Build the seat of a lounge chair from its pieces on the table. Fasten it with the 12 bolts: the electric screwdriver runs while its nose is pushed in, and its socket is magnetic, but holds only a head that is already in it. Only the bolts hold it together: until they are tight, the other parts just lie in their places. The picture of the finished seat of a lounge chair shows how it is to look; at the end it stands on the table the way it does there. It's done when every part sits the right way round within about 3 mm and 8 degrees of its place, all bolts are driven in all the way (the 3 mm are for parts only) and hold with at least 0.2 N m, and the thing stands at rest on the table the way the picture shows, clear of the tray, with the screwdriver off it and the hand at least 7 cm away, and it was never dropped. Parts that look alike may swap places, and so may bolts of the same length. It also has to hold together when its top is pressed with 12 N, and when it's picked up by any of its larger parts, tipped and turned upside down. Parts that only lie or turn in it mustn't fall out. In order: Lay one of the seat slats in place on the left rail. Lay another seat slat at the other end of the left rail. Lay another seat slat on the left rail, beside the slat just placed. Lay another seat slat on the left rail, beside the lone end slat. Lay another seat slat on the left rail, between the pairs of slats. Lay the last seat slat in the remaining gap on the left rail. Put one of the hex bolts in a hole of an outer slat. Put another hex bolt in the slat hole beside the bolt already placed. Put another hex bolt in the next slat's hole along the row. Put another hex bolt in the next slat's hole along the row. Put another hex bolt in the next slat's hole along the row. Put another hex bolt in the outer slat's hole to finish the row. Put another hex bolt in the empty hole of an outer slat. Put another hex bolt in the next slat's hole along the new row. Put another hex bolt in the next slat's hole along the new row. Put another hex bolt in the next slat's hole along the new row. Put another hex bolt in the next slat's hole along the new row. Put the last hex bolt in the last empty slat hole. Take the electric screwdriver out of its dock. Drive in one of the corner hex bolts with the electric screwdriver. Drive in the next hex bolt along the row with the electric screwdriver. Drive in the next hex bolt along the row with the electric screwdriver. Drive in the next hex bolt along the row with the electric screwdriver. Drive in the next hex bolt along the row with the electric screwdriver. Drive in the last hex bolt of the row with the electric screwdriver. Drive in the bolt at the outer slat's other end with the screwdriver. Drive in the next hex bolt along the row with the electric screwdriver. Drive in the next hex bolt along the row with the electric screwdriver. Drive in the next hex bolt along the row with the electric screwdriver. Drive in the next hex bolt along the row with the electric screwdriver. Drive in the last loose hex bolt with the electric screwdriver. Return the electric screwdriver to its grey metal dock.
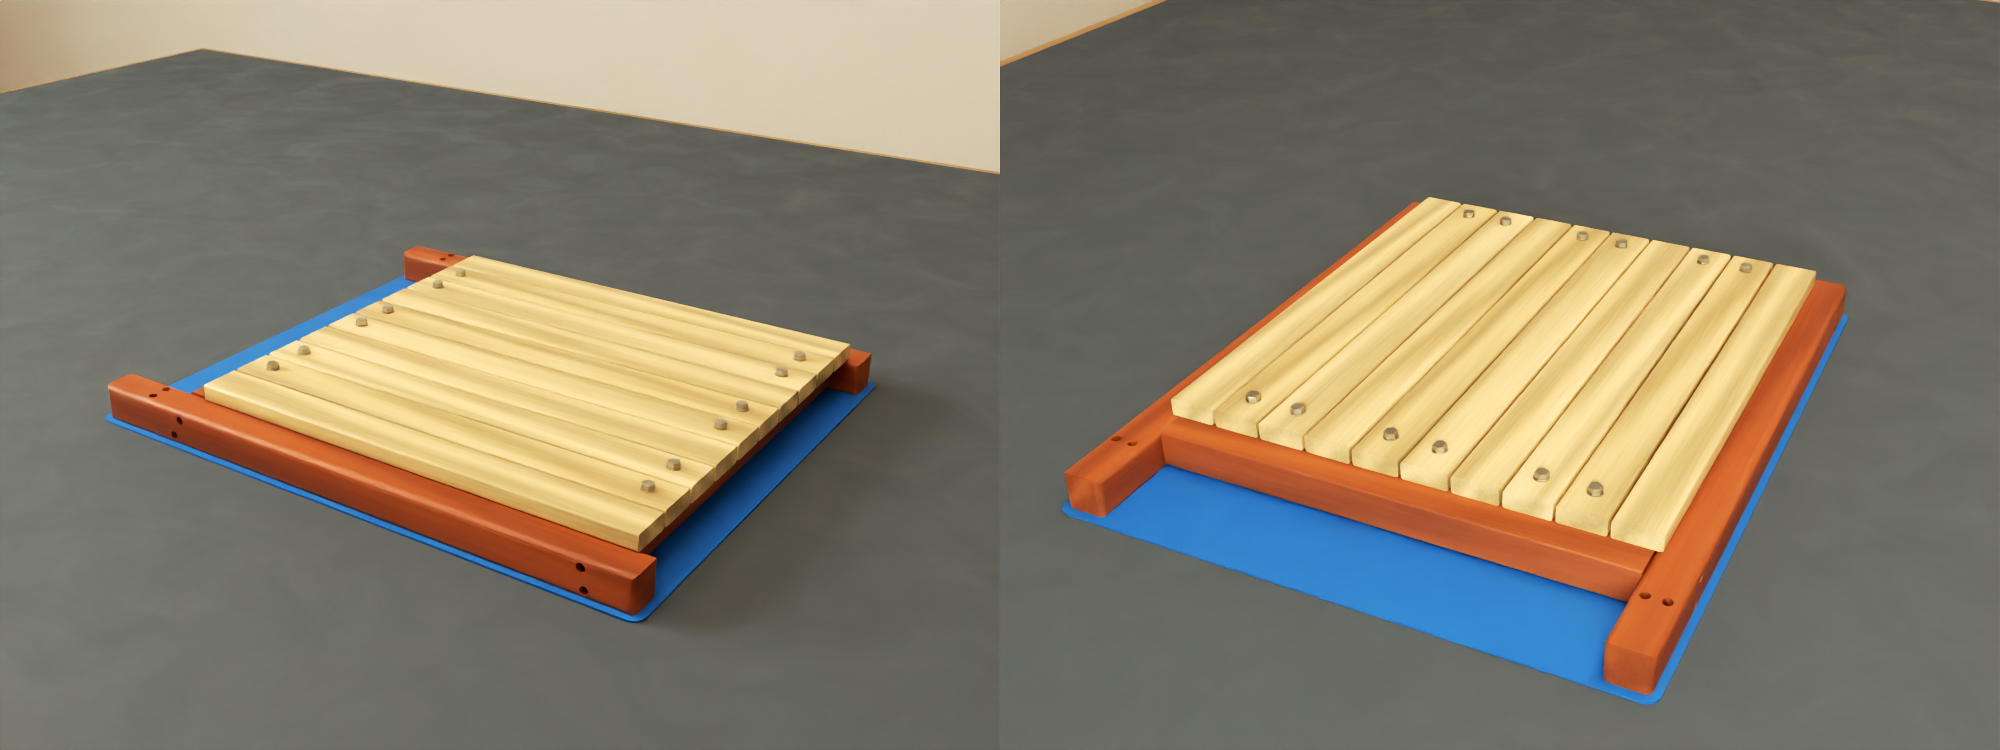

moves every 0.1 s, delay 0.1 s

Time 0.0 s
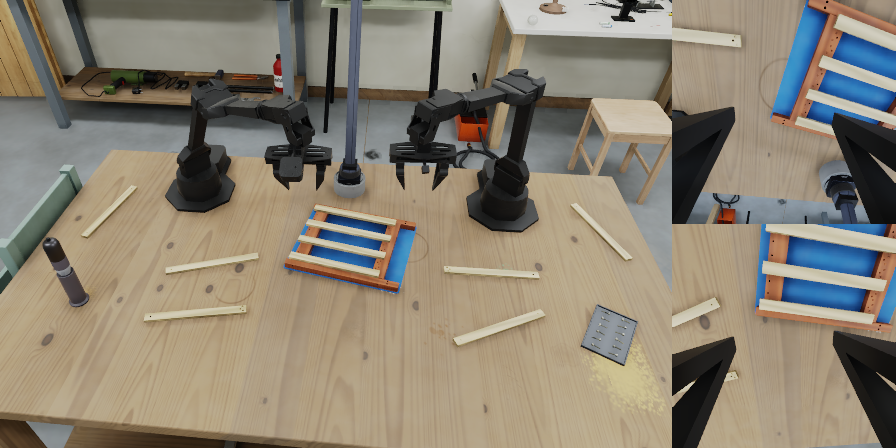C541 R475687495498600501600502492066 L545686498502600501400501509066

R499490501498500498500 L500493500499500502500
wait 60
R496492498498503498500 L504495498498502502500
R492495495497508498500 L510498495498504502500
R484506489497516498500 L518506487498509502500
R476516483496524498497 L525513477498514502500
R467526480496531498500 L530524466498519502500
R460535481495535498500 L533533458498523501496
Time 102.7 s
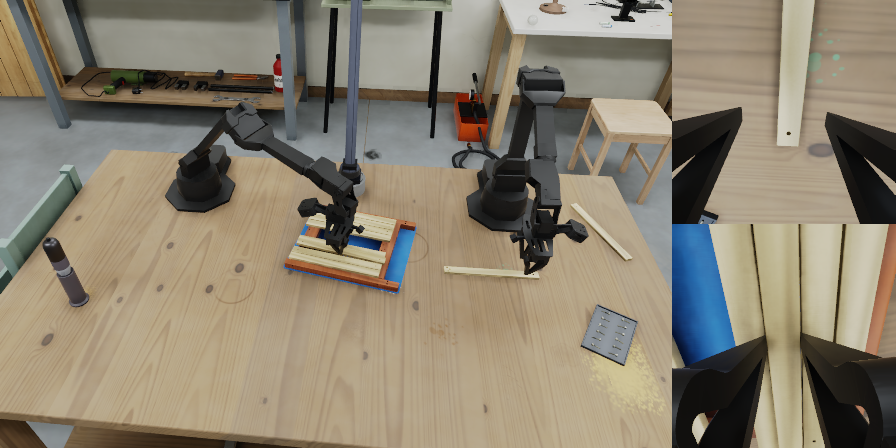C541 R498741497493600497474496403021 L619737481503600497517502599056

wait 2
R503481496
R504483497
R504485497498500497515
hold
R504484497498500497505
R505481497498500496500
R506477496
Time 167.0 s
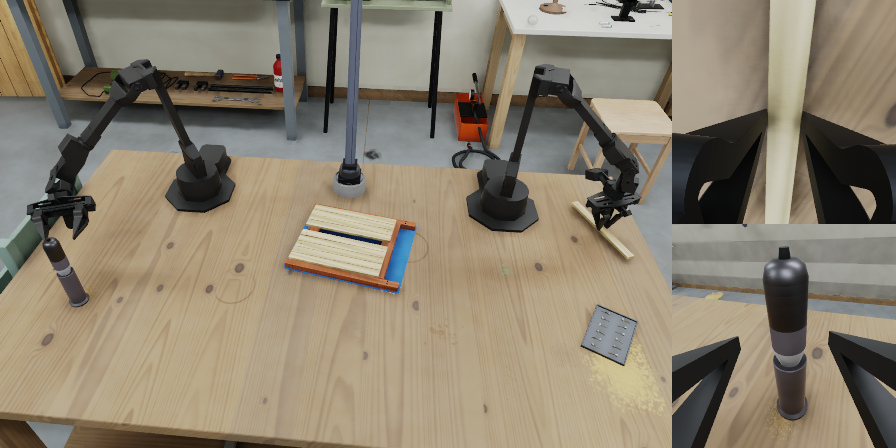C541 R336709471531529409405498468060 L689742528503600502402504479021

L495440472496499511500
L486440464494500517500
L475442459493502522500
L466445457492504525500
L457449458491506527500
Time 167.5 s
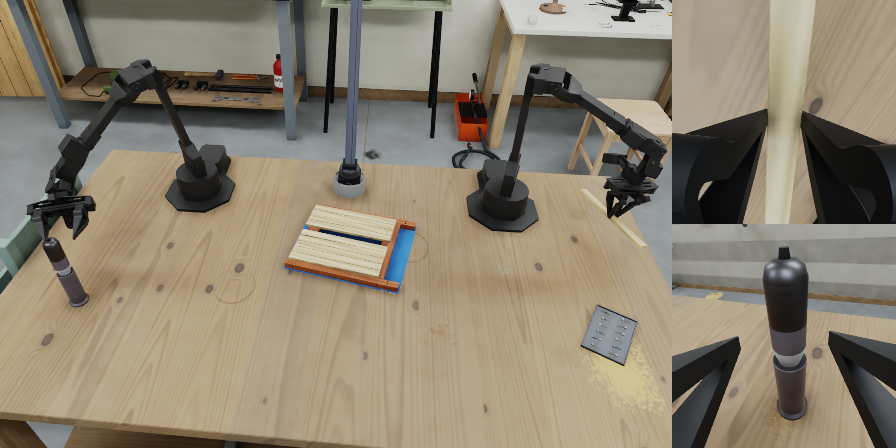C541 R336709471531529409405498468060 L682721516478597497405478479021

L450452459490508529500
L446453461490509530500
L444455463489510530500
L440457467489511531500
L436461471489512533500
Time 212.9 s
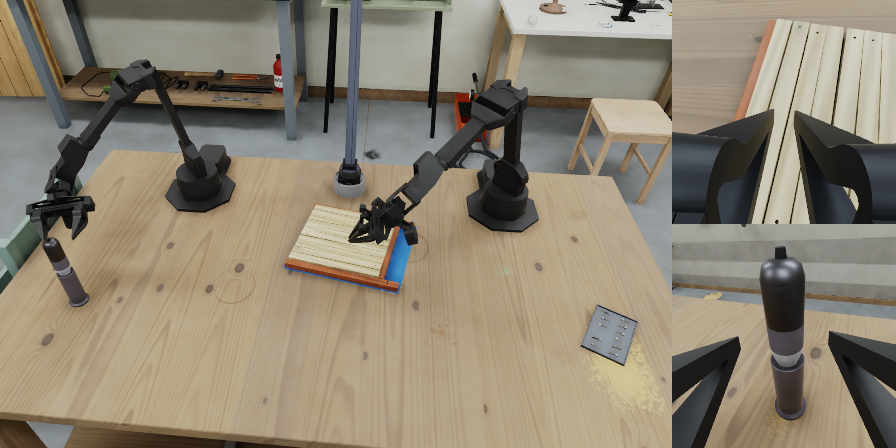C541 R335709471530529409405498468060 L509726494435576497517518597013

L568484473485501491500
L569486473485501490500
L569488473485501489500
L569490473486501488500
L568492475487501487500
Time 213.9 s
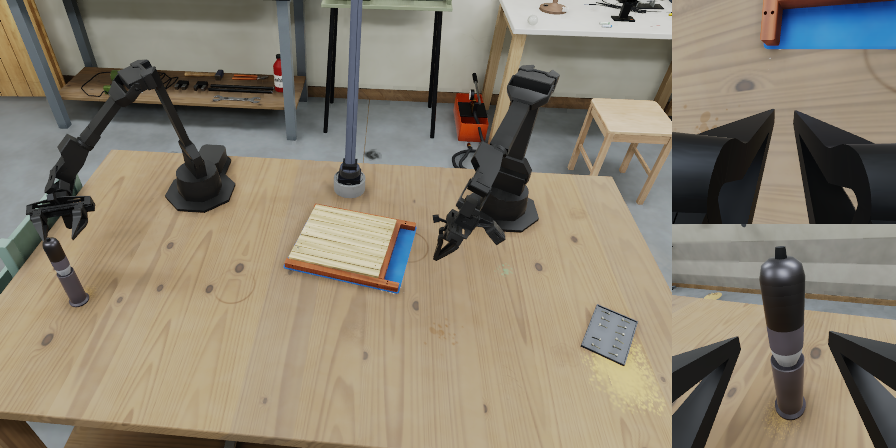C541 R335709471530529409405498468060 L564726475467591474531537588013

L572497479491500481500
L572496479492500481500
L571496479492500480500
L571498479493500480500
L571501480495500479500
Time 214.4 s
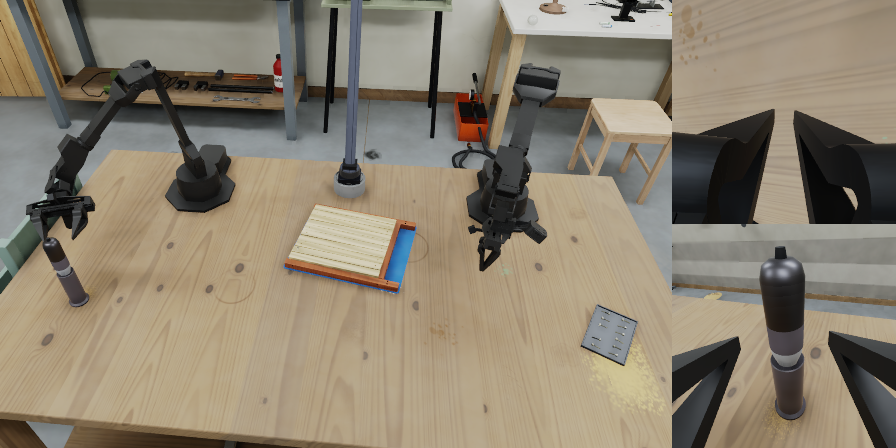C541 R335709471530529409405498468060 L592728468492594466541534584013

L571501479496500479500
L572499477496500479500
L572499475497501479500
L572500474498501479500
L571501472498502479500
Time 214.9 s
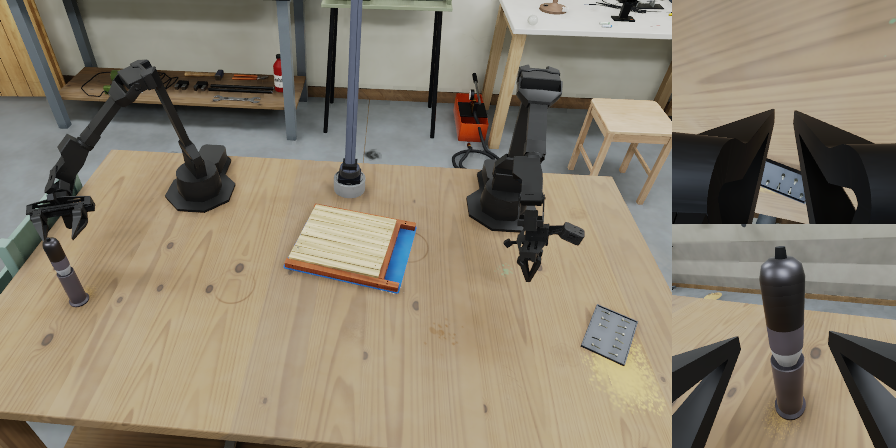C541 R335709471530529409405498468060 L620730461519591464550523583013

L570504470500502480500
L567507468501503481500
L564510464502503482500
L558513461502503485500
L548513459502503487500
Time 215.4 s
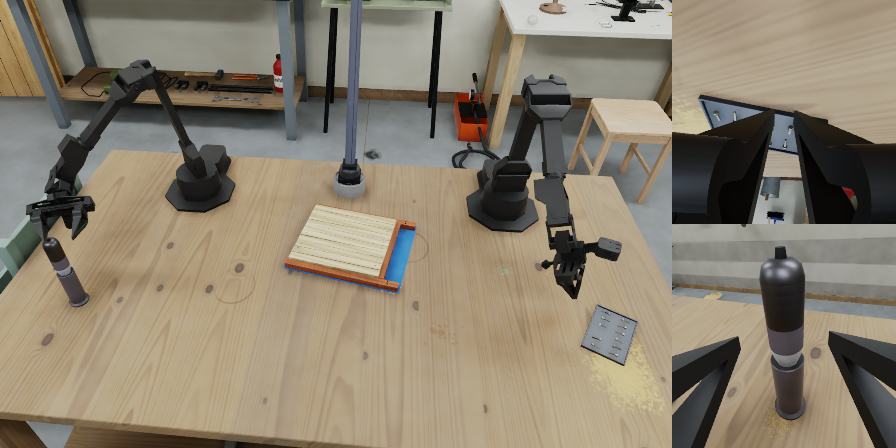C541 R335709471530529409405498468060 L645736451540586467556505582013

L537511461501502491500
L525507467500502493500
L515502475
L509498483
hold
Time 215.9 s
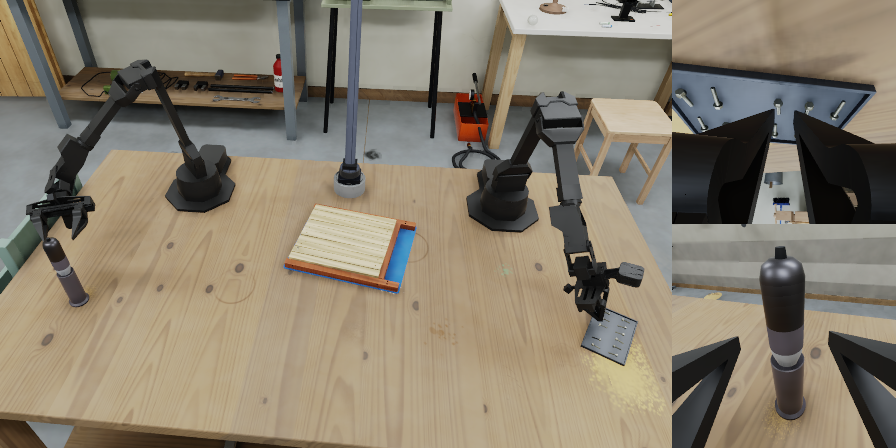C541 R335709471530529409405498468060 L655742441546583469558498581013

hold
hold
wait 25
L501493493497499499500
L499495492497498500500
L498497492497497500500
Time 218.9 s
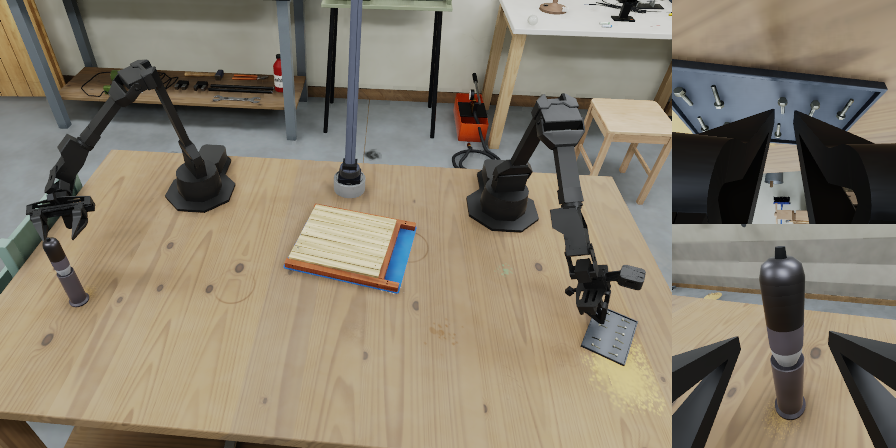C541 R335709471530529409405498468060 L655742441547583469557498582013

L496499492497497500500
L496501493498498500500
L496503496499500500500
L497502497
hold
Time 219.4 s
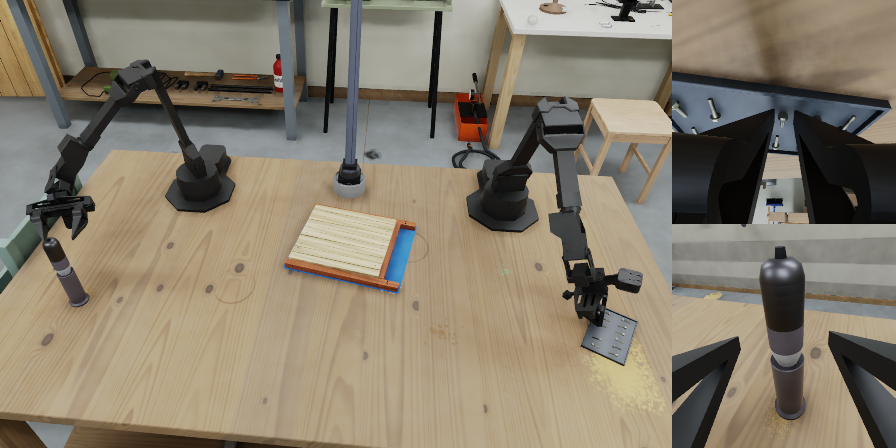C541 R335709471530529409405498468060 L655745441547583471555498584013

L498498497
hold
hold
L498498498499500500487
hold
hold
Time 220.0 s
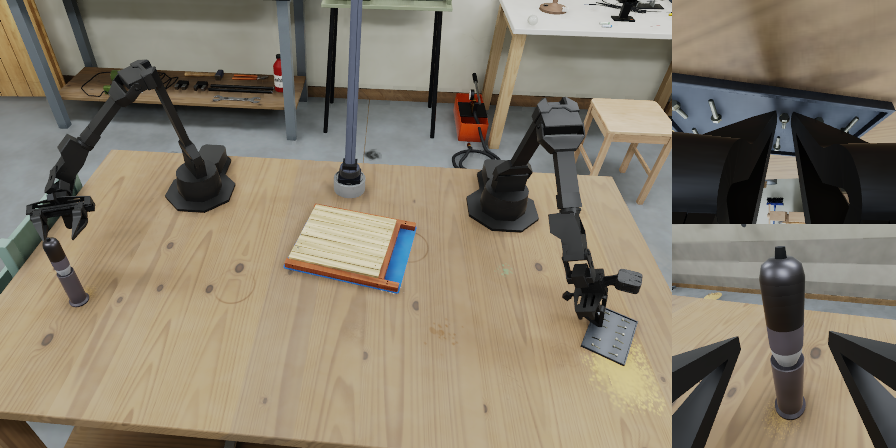C541 R335709471530529409405498468060 L655745440548583471555498584006

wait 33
L498496497
L499487494497500500500
L499478492496500499500
L496473498
L491469505495500500500
L482467514493500502500
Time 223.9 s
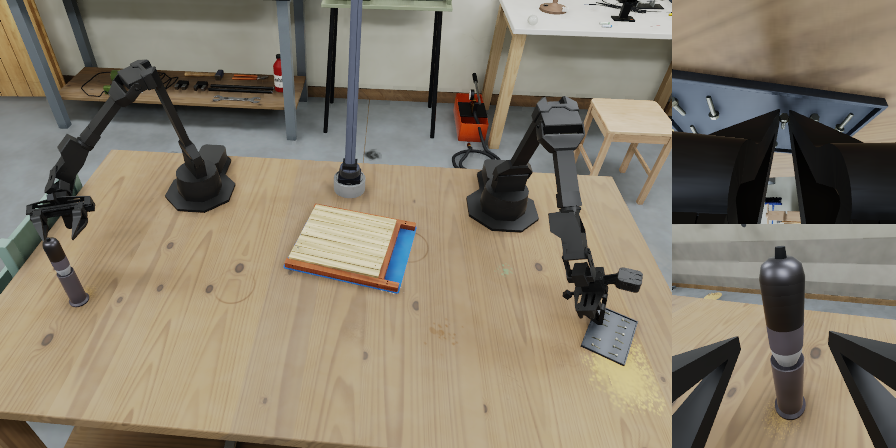C541 R335709471530529409405498468060 L654742441548583471554498584006

L473469524492498505500
L461469528488496508500
L450469528485494510500
L441471524483493513500
L436474520482493515500
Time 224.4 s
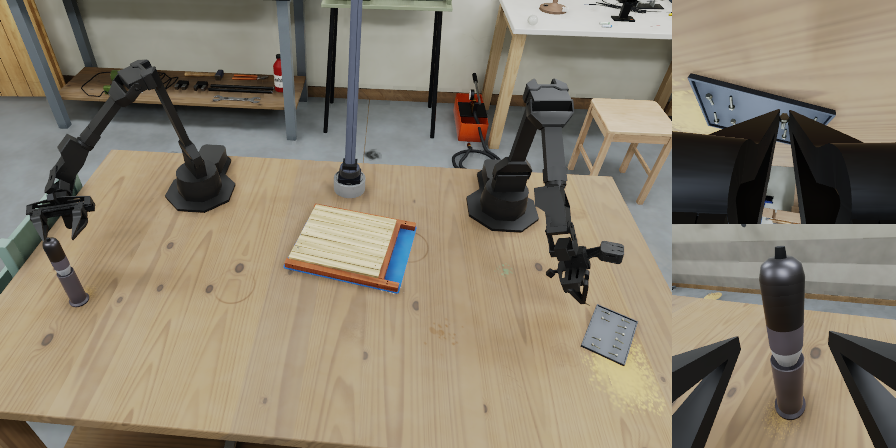C541 R335709471530529409405498468060 L642735451543583464548512587006

L433475516482492517500
L431476513483491518500
L429477511484491520500
L428478510485492521500
L427476508485492523500
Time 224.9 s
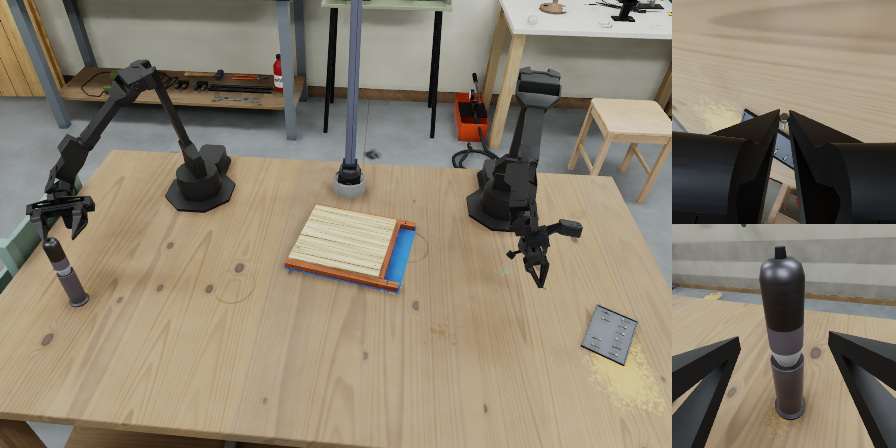C541 R335709471530529409405498468060 L613727457527582450527543586006

L425476507486492524500
L424480509489492524500
L424484510492493524500
L424485511493493524500
L425486513495493524500
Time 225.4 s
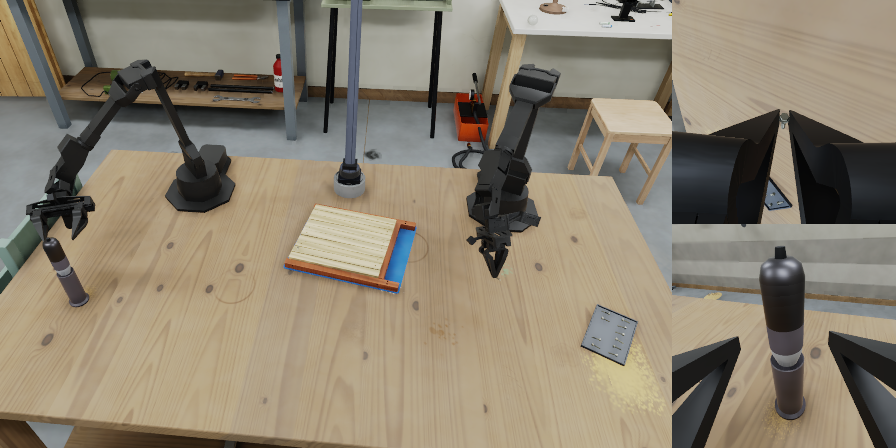C541 R335709471530529409405498468060 L585723462509581442500558582006

L425488516497494524500
L425489518498494524500
L426490519500494523500
L427490520501495522500
L427491522502495522500
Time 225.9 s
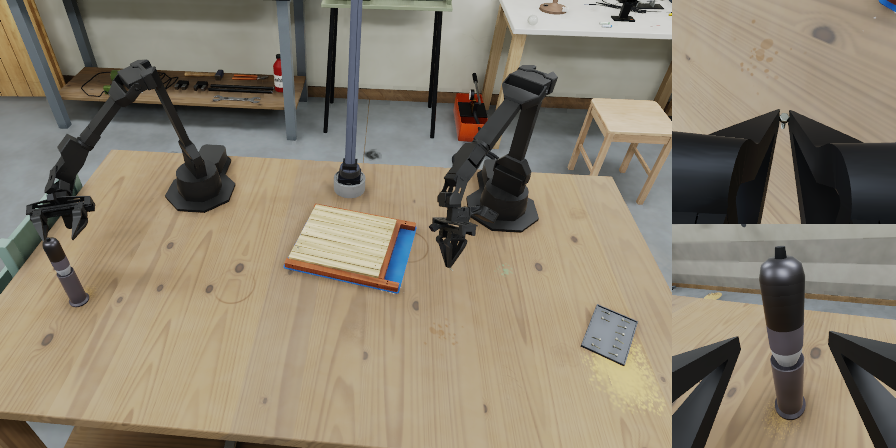C541 R335709471530529409405498468060 L557722469490581442474554580006

L427492525503495521500
L428493528504495521500
L428493530505495520500
L428493532505496519500
L428493534506496518500
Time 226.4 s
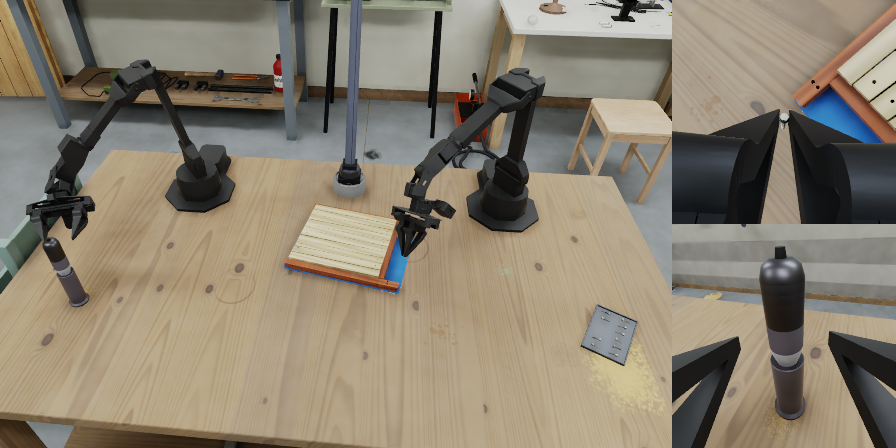C541 R335709471530529409405498468060 L531723480475580446455540580006

L429493535506496518500
L430494536507496517500
L432494536507495517500
L433494536507495516500
L433494535507495515500
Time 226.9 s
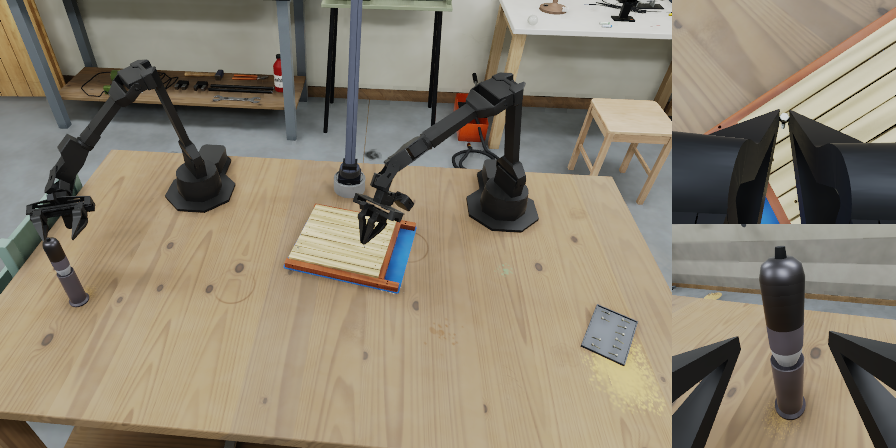C541 R335709471530529409405498468060 L506724494462579452442521579006

L433495533506496514500
L433497530506496513500
L434498526505496513500
L442499521504496511500
L451499515502497509500
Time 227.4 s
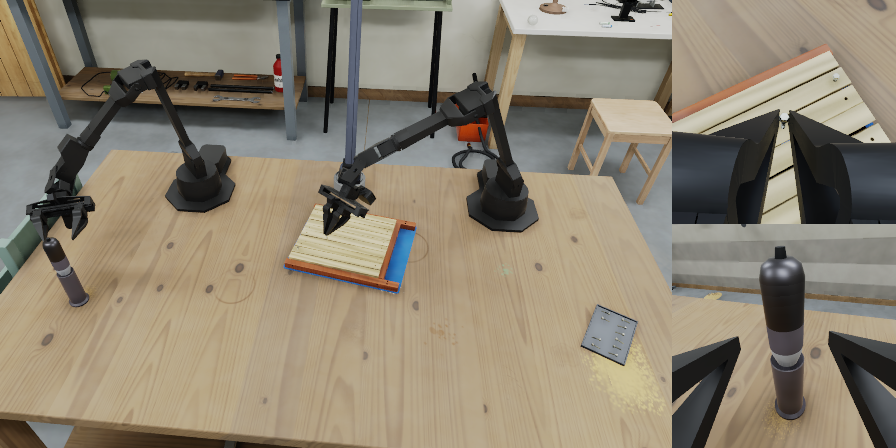C541 R335709471530529409405498468060 L482727505454577456435505576006

L464497510
L473495505
L481493503499500504500
L485492503
L488491503
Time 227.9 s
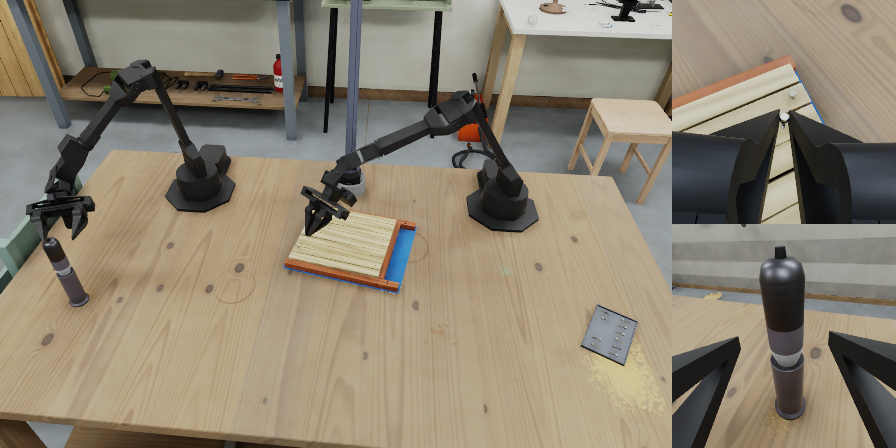C541 R335709471530529409405498468060 L474731507453576455434503575006

hold
hold
hold
hold
L493487501
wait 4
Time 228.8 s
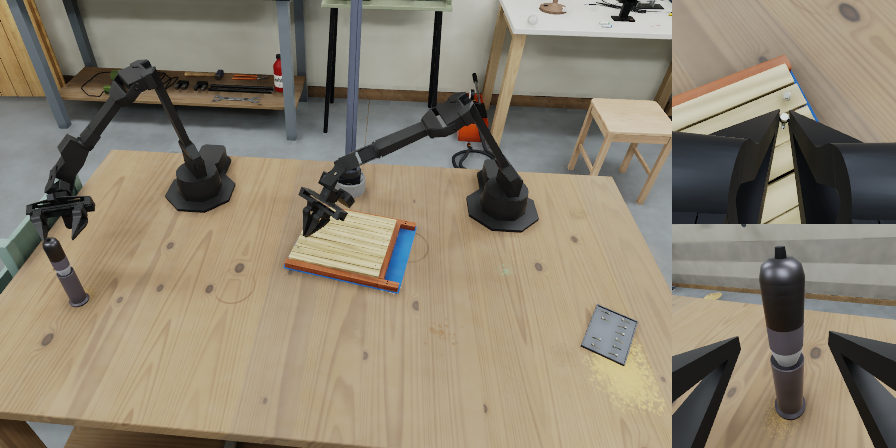C541 R335709471530529409405498468060 L473732508453576455434503575006

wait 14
L493488502
L491490502
L488493503
L486495504
L486495505
L486494505
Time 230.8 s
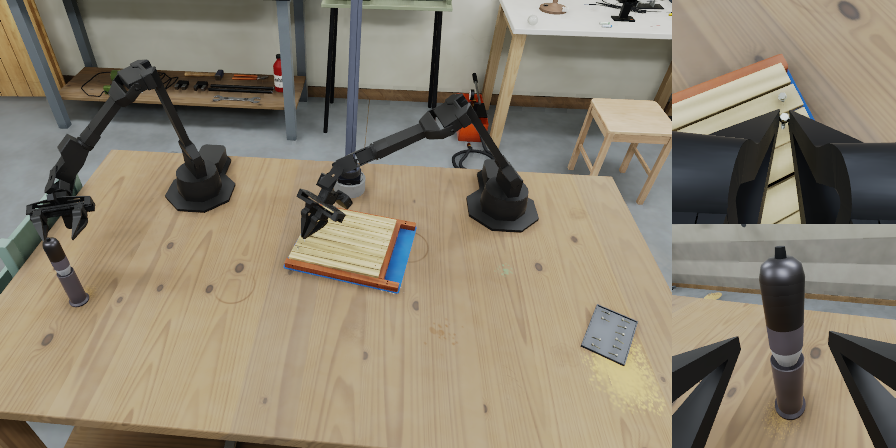C541 R335709471530529409405498468060 L471734508453576455434503575006

L488492504
L490491503
L492490502
L493490502
L492489502
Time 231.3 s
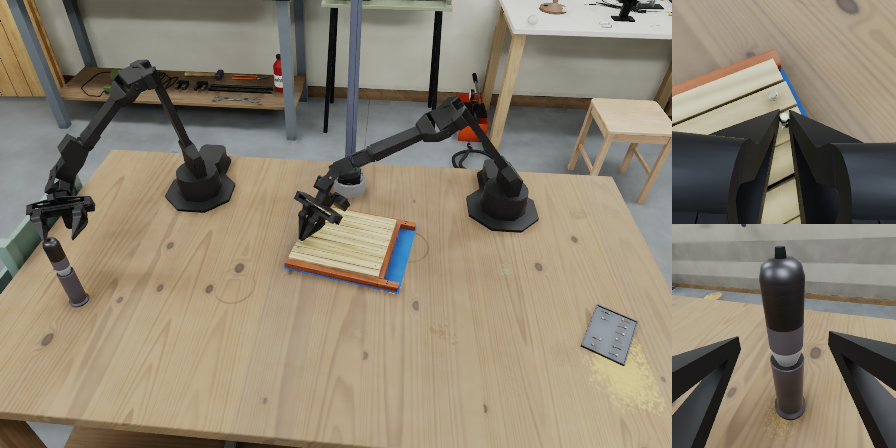C541 R335709471530529409405498468060 L470736508453576455434503575006

hold
L492489502
L492489502
hold
L492489502
hold
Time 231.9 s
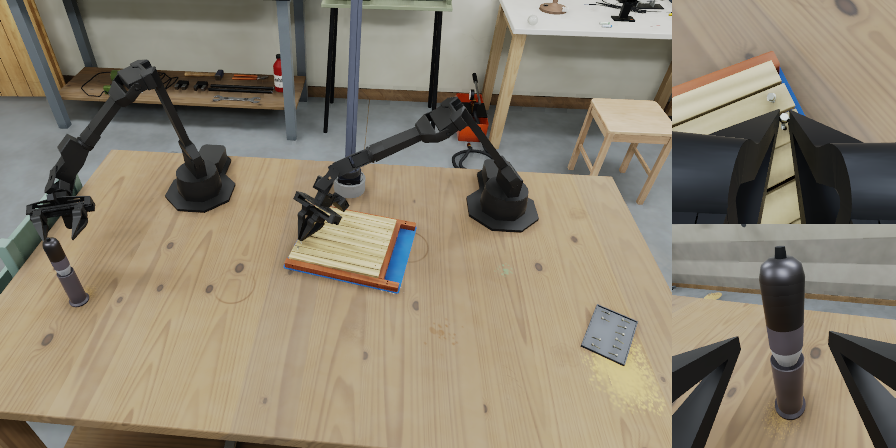C541 R335709471530529409405498468060 L469736508453576455434503575006

L493490502500500503500
L494490502
L495491502501500502500
L496491503
hold
hold
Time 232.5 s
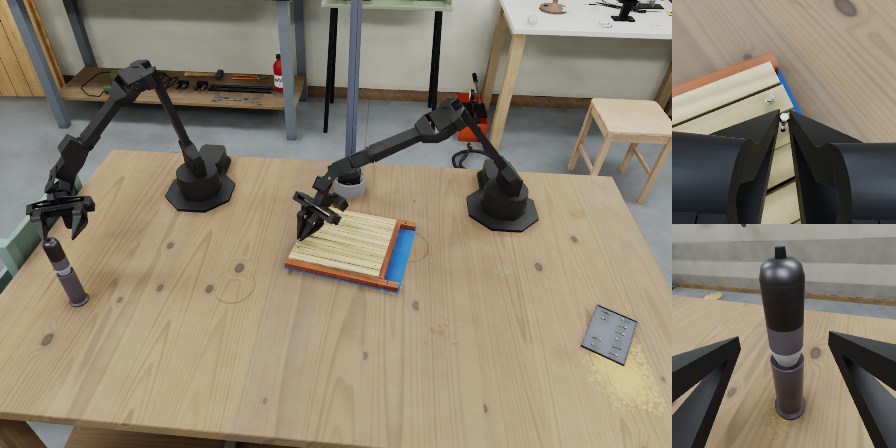C541 R335709471530529409405498468060 L469736508453576455433502574006

L497492502500500502500
hold
hold
hold
hold
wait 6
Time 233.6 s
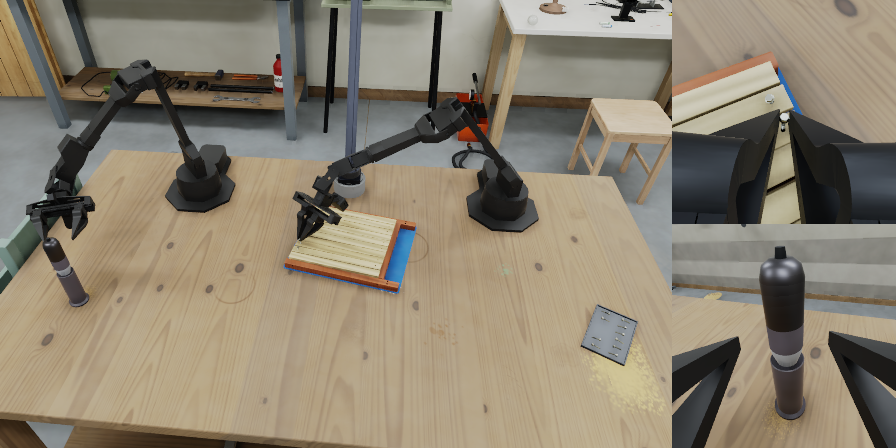C541 R335709471530529409405498468060 L469736508453576455433502574006

hold
hold
hold
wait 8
L497491502
L497485500500500503500
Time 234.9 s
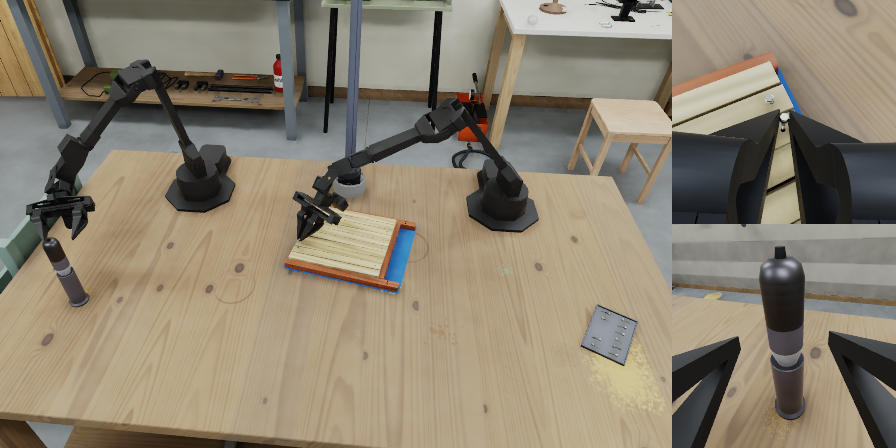C541 R335709471530529409405498468060 L469736508453576455433502574006

L498475497499500504500
L502470496
L506467495
L508466495
L506469495499500504500
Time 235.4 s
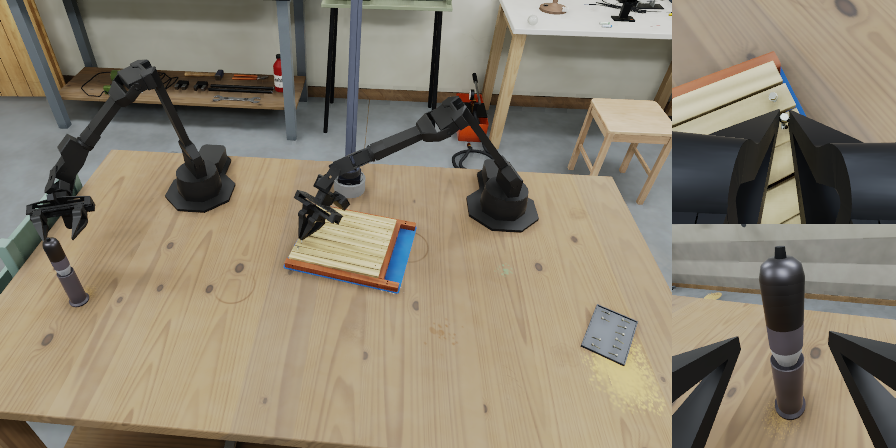C541 R335709471530529409405498468060 L470734508453576455433502574006

L501477498
L494486503499501503500
L491489504
L490489504
hold
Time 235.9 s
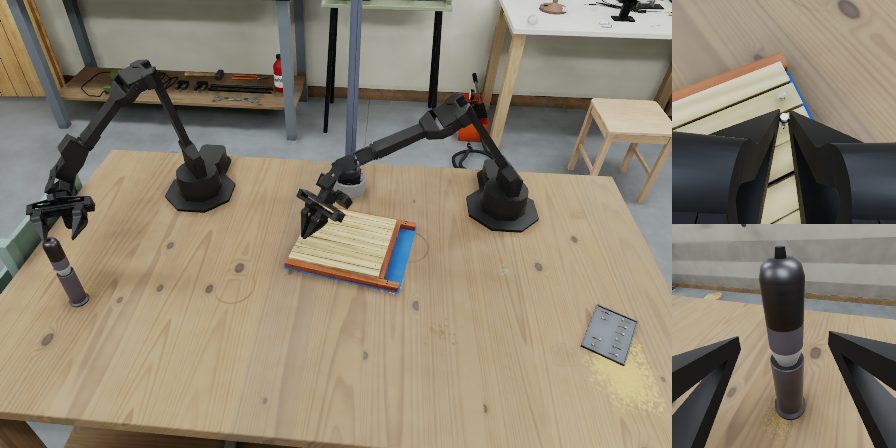C541 R335709471530529409405498468060 L471734508453576455433503575006

hold
hold
L493487502
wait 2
L493487502
L492488502
L491490503
L490491503
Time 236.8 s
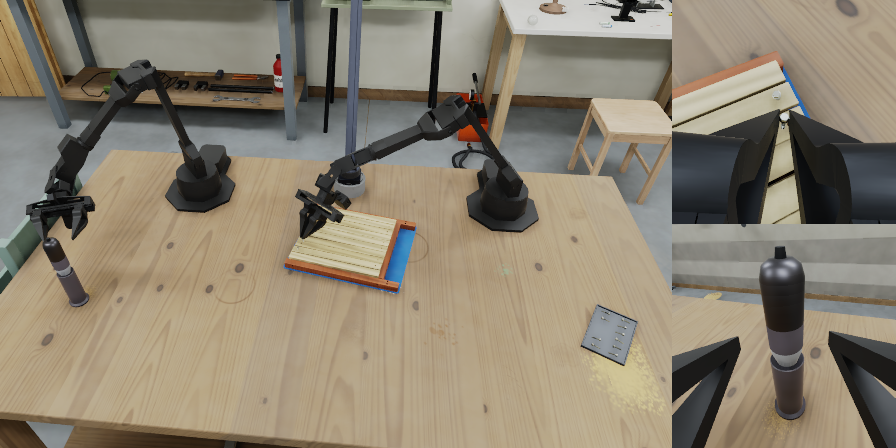C541 R335709471530529409405498468060 L470734508453576455433503575006

L490491503
L491490503
L492490503
L492489502
L492489502
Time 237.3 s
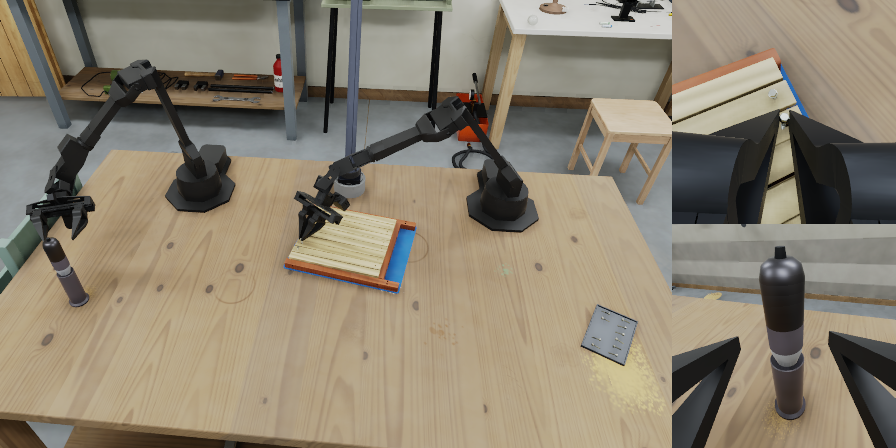C541 R335709471530529409405498468060 L470736509453576455433503575006

L492489502
L492489502
L492489502
L492490502
L492490502
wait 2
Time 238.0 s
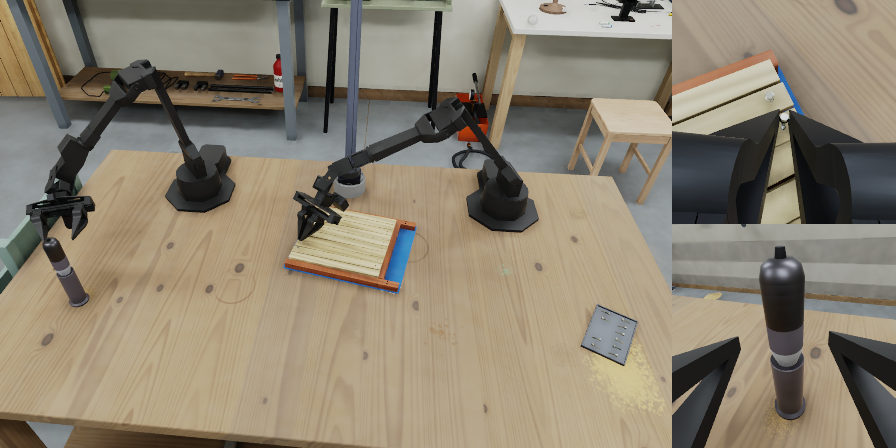C541 R335709471530529409405498468060 L469736509453576455434503575006

L493487502500500503500
L494487502
L495487502501499503500
L495488502
hold
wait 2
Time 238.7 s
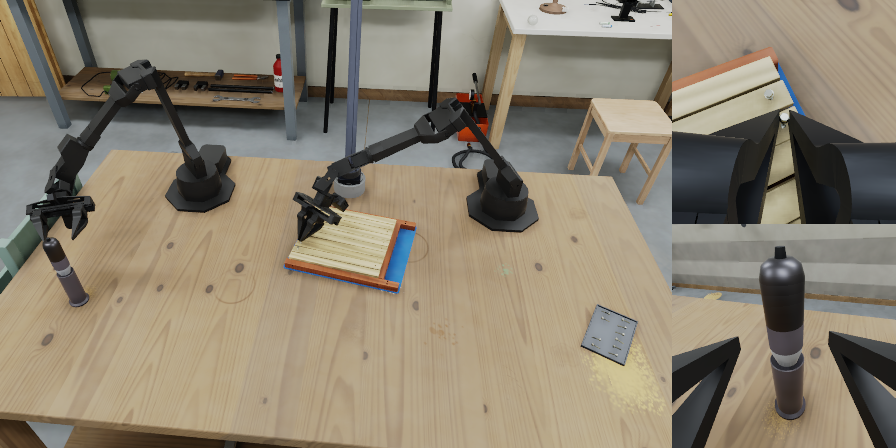C541 R335709471530529409405498468060 L469737509454577455433503574006

hold
hold
hold
hold
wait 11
L495483502498500505500
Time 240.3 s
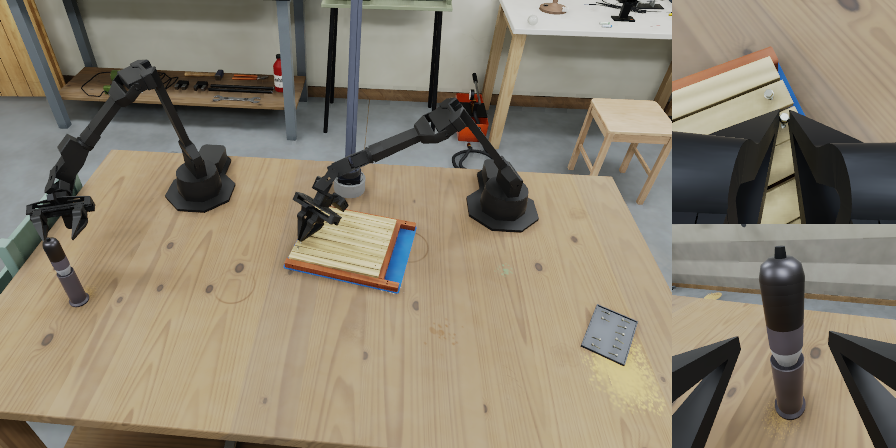C541 R335709471530529409405498468060 L469737509454577455433502574006

L495476502496501508500
L495475503492502512500
L496474506489503514500
L496474506489503515500
L496476507490504513500
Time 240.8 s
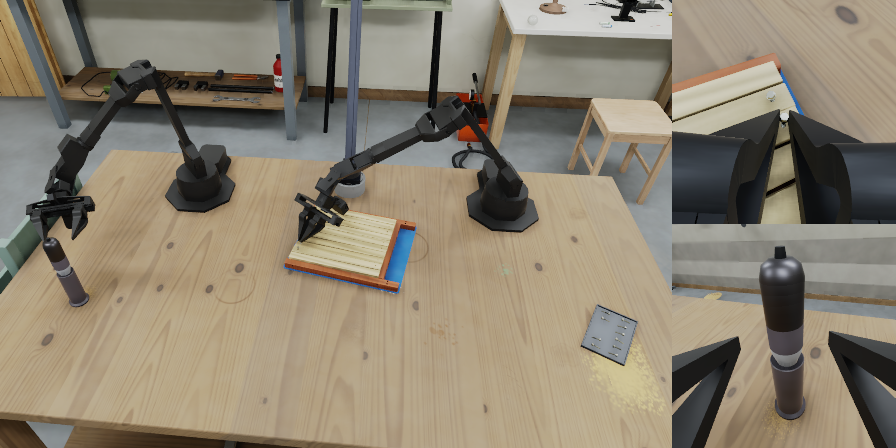C541 R335709471530529409405498468060 L469737509447568449432502573006

L496484504
L497493500495503505500
L497495498
L498495497498501502514
L498495497499500501507
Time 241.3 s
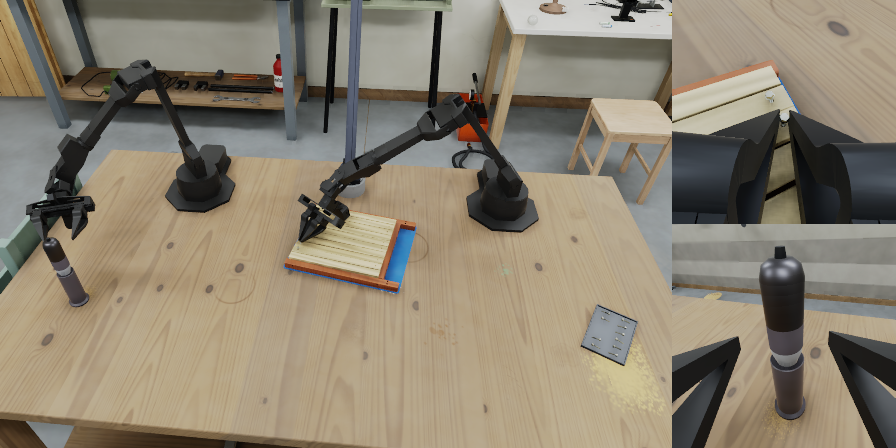C541 R335709471530529409405498468060 L469737509442562447434502575006

hold
hold
hold
L498487500500500503500
L497478504499500504504
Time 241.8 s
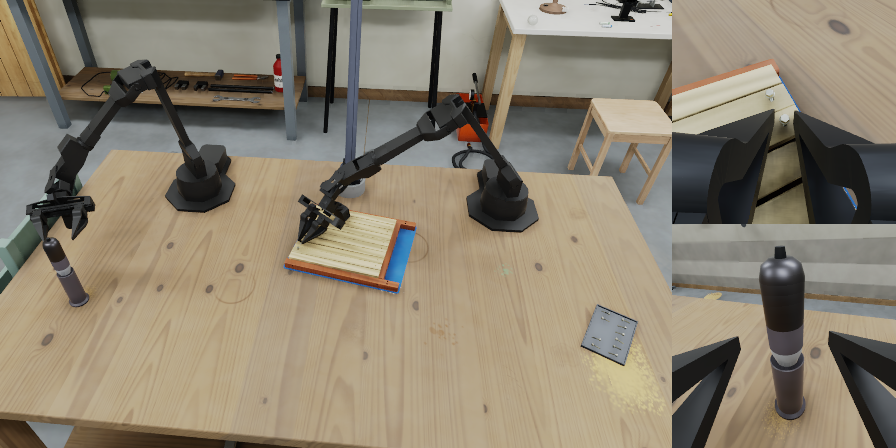C541 R335709471530529409405498468060 L469738509442562447434503575013

L498472507
L501468509499501504500
L501466510
L501466509
L500470506
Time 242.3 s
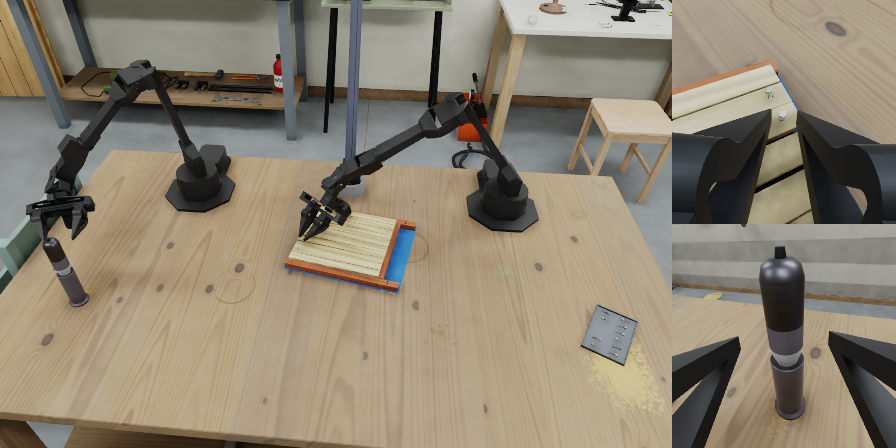C541 R335709471530529409405498468060 L470735511442562447434503575017

hold
L498476503
hold
hold
hold
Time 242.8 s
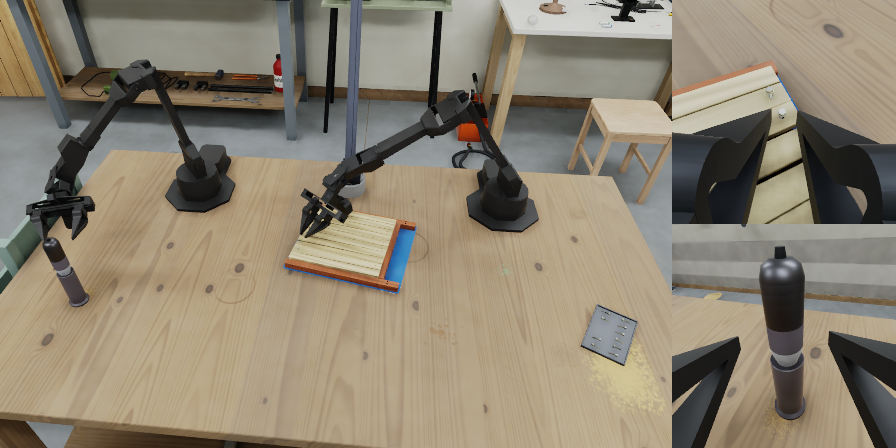C541 R335709471530529409405498468060 L471734512442562447434503575017

hold
hold
hold
hold
hold
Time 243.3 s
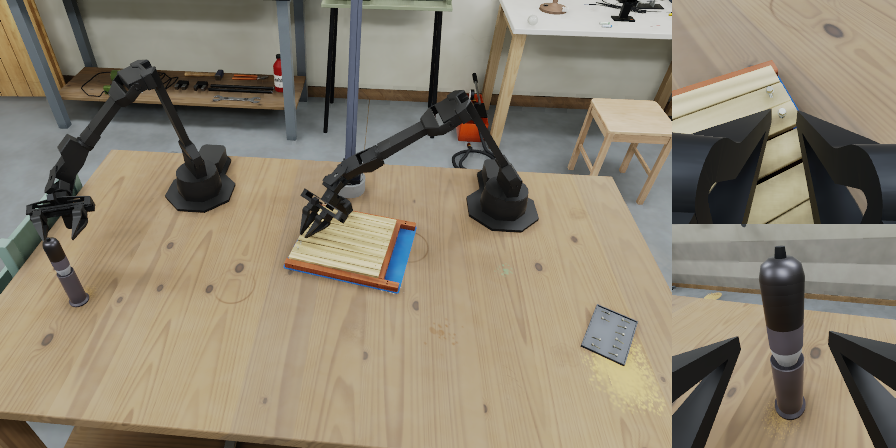C541 R335709471530529409405498468060 L471734512442562447434503575017

hold
hold
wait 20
L498475499
L499472495499500504500
L506467490498500502500
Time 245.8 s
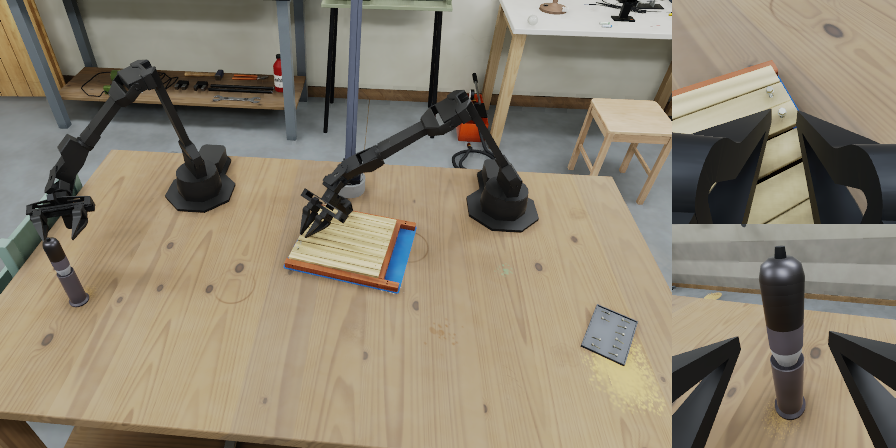C541 R335709471530529409405498468060 L471734512442562447434503575017

L514464484497499501500
L527462474495499498500
L538463465493499494500
L546467455492500491500
L550470448491500489500
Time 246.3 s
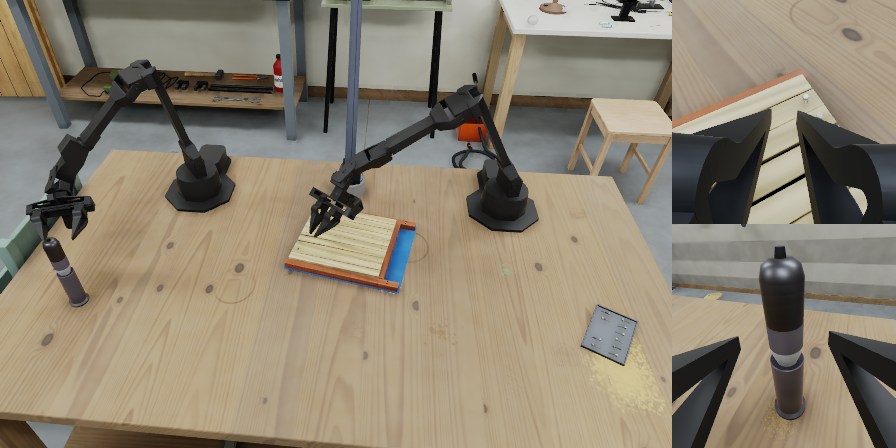C541 R335709471530529409405498468060 L481728504448564444436515576017

L551473445490500488500
L551474444490500488496
L551475446490500487500
L553476447491501486500
L556477448491501485500
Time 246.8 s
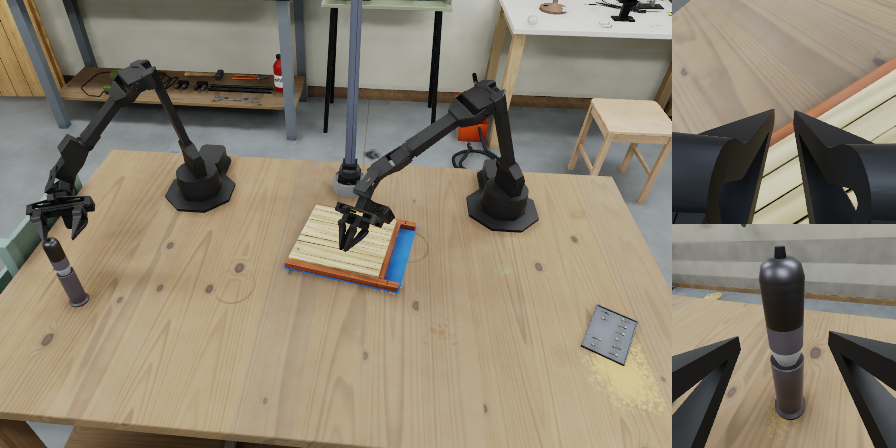C541 R335709471530529409405498468060 L502725483461567436444538574013

L559479449492500485500
L559480451492500484500
L559481452493501483500
L559483454494501483500
L560484455495501483500
